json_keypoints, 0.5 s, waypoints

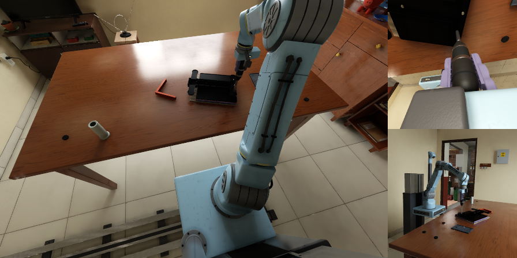R 557 -185 195, 1 0 -100, 0 -100 0, 33. Base. Camera 7 168 624, 52 -13 -84, -24 -97 0
{"arm": {"points": [555.6, -184.7, 315.0, 557.0, -158.4, 195.0, 556.8, -211.2, 195.0]}, "base": [0.0, 0.0, 0.000]}

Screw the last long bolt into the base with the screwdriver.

{"arm": {"points": [556.0, -184.4, 317.0, 556.9, -174.8, 196.9, 556.9, -194.8, 197.0]}, "base": [0.0, -0.5, 0.000]}
